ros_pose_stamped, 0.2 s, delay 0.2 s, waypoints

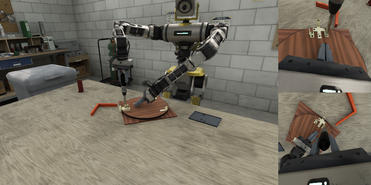R 523 -214 194, 0 -2 -100, 3 -100 2, 30. L 493 -153 34, 36 -70 -62, -90 -44 -1, 2. Base. Camera 1280 328 481, -80 -47 -37, -49 87 -4
right_pose: {position: {x: 0.5235, y: -0.2139, z: 0.1939}, orientation: {x: 1.000, y: 0.015, z: -0.002, w: 0.008}}
right_gripper: {position: 0.0302}
left_pose: {position: {x: 0.4933, y: -0.1528, z: 0.0343}, orientation: {x: 0.762, y: -0.477, z: 0.375, w: 0.225}}
left_gripper: {position: 0.0016}
base: {forward: 0.0000, left: 0.0000, turn_left: 0.000}

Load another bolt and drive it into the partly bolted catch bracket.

right_pose: {position: {x: 0.5238, y: -0.2131, z: 0.1912}, orientation: {x: 1.000, y: 0.017, z: 0.010, w: -0.009}}
right_gripper: {position: 0.0201}
left_pose: {position: {x: 0.4877, y: -0.1516, z: 0.0163}, orientation: {x: 0.769, y: -0.482, z: 0.357, w: 0.223}}
left_gripper: {position: 0.0000}
